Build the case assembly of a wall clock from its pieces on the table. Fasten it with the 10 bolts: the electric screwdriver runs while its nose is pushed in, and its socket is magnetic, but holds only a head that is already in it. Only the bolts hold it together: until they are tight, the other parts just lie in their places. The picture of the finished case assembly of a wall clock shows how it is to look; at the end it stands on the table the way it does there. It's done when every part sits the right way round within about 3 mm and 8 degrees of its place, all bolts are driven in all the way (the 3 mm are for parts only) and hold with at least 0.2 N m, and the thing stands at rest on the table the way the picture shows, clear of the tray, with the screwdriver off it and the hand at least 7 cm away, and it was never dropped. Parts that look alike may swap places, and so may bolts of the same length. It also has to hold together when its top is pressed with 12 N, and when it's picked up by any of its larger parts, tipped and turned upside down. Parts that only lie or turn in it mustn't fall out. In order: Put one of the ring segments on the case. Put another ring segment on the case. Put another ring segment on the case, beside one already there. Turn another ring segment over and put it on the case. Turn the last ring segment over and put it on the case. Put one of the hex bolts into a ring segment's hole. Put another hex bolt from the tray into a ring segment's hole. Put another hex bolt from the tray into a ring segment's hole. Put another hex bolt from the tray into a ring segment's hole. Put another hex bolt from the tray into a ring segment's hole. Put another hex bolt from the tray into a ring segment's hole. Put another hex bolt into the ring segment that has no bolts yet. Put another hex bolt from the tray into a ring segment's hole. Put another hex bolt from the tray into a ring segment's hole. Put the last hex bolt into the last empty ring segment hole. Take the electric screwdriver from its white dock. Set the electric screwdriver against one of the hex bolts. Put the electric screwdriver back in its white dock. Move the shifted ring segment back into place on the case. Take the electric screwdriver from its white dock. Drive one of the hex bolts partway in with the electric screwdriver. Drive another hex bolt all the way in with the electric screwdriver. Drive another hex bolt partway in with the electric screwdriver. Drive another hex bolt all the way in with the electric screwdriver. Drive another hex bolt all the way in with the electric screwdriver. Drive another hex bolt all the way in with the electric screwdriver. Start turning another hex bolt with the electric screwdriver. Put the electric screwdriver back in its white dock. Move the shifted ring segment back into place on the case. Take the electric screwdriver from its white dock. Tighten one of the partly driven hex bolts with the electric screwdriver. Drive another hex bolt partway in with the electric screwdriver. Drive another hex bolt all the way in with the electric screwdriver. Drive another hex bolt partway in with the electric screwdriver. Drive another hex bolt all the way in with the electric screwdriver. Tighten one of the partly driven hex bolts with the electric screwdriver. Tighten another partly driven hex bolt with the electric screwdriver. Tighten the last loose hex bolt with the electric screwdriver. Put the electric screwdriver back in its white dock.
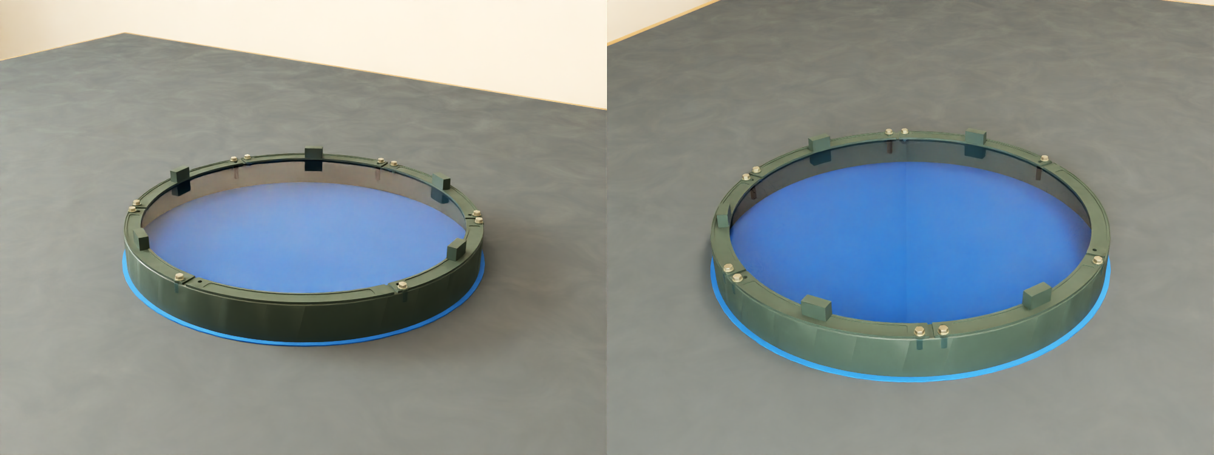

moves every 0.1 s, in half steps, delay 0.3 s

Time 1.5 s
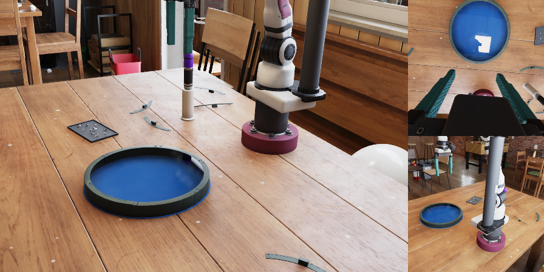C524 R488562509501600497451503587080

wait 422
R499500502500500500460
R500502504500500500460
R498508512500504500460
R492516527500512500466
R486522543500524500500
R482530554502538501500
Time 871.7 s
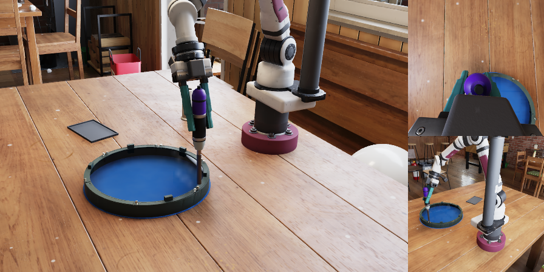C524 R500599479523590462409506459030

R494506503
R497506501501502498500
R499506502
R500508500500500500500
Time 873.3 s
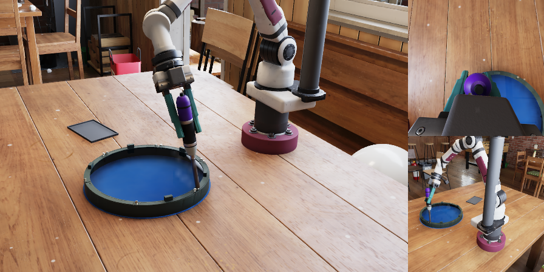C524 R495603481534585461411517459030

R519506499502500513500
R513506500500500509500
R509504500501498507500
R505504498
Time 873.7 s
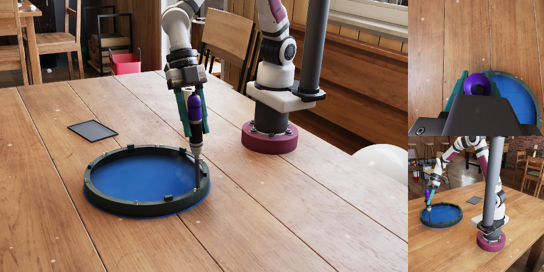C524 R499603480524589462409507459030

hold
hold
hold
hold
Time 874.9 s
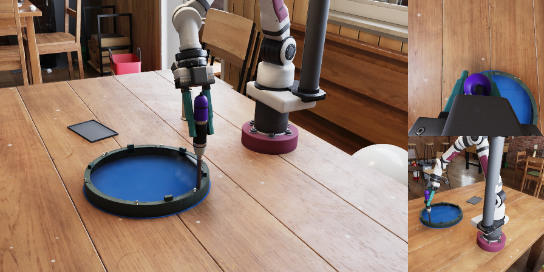C524 R501603480519591462409502458030

hold
hold
hold
hold
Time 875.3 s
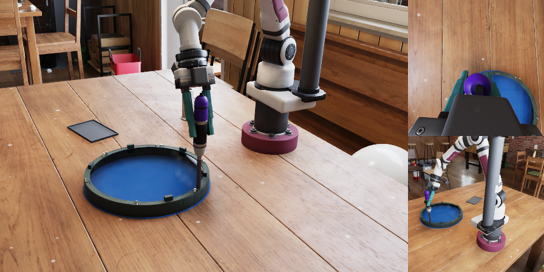C524 R501604480519591463409502458030

hold
R502506501
R502508501
hold
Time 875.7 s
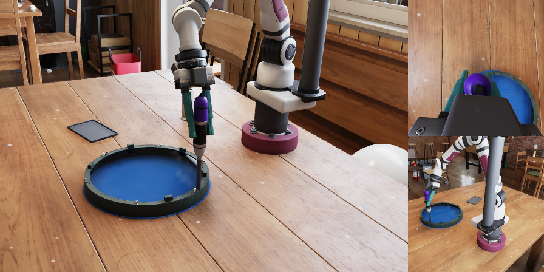C524 R501604480519591463409502458030

hold
hold
hold
hold
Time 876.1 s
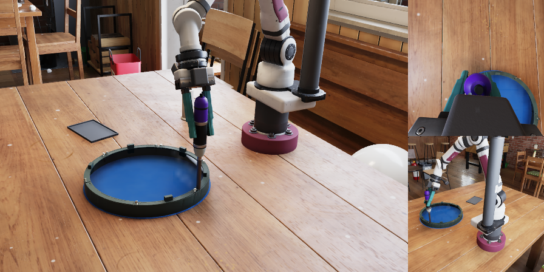C524 R501604480519591462409502458030

R501506498
hold
R500506500
hold
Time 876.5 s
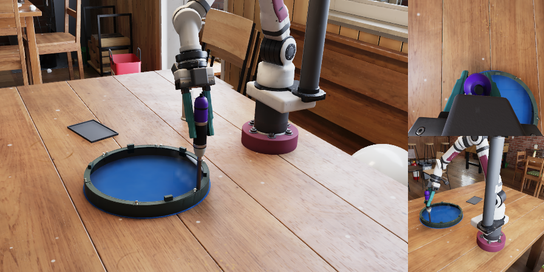C524 R501604480519591462409502458030

hold
R502508501
hold
R500506500500502500500
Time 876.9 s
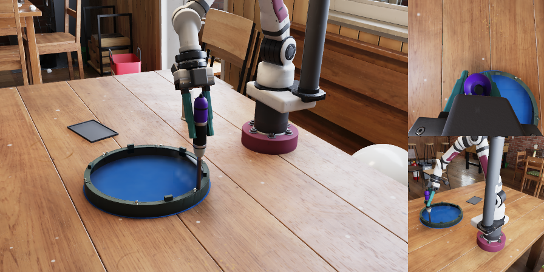C524 R501604480520591462409502458030

hold
hold
hold
R503508499
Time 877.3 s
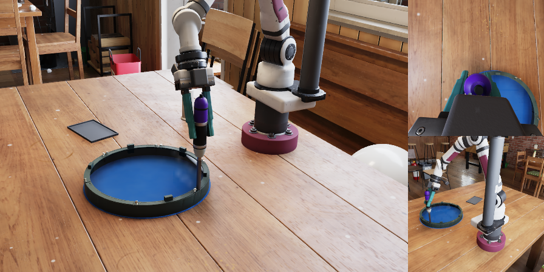C524 R501604480520590462409502458030

hold
hold
hold
hold
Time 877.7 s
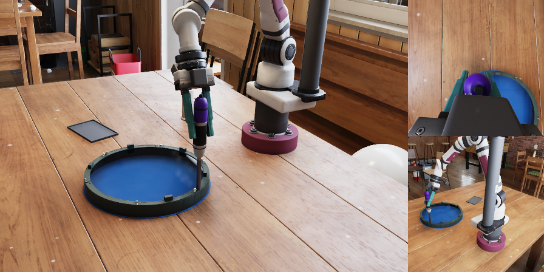C524 R501604480519591462409502459030

hold
hold
hold
hold
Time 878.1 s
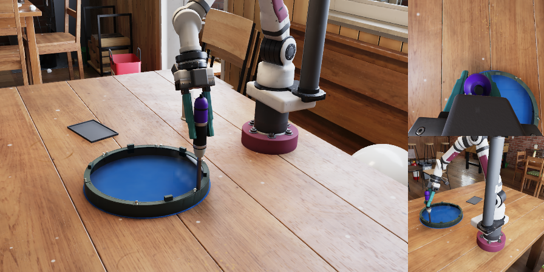C524 R501604480519591462409502459030

hold
hold
hold
hold
R502504501
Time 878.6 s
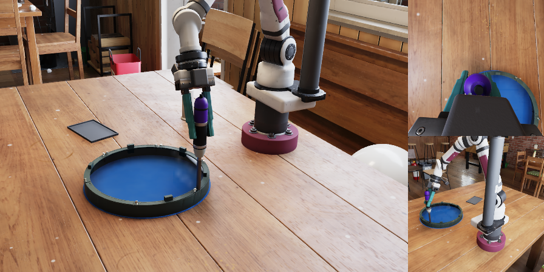C524 R501604480519591462409502459030

R502496501
R501484498
R501462494
R499446488
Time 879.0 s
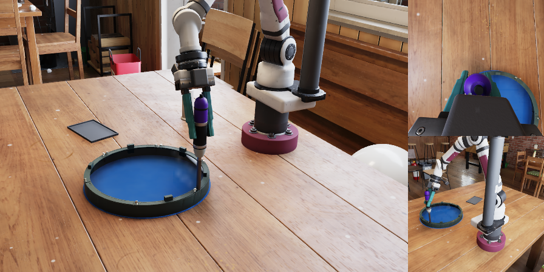C524 R501604480519590462409502459030

R495462479
R494486474
R494506481
R496516491
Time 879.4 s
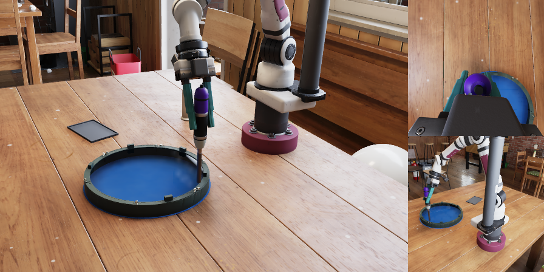C524 R501596479519591463409502459030

R497514496
hold
hold
hold
